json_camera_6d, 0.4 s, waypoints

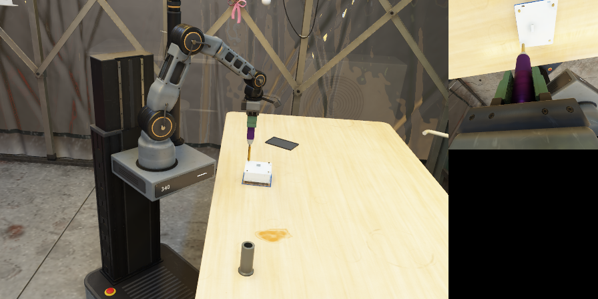R 114 -112 1753, -4 91 42, -7 41 -91, 32. Base. Camera 1613, 5 -91 -41
{"arm": {"position": [0.114, -0.112, 1.753], "rotation": [0.997, 0.065, -0.044, -0.067, 0.414, -0.908], "gripper": 0.032}, "base": [0.000, 0.000, 0.000]}

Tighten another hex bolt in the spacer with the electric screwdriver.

{"arm": {"position": [0.114, -0.109, 1.755], "rotation": [0.997, 0.066, -0.043, -0.067, 0.414, -0.908], "gripper": 0.001}, "base": [0.000, 0.000, 0.000]}
